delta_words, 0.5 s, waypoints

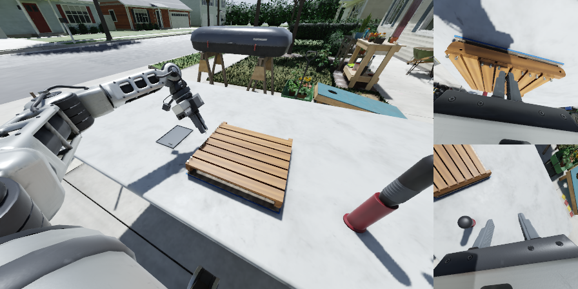R 428 103 197, 3 79 62, 66 -48 58, 52. L -50 310 458, 49 83 -25, 44 2 90, 6. Base. Head 28 40. Camera 404, 0 64 76, 100 0 0

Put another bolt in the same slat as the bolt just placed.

R right 0 L right 10 down 15 near 3 tipnear 1 tipright 4 close 6 B500500500 E499500
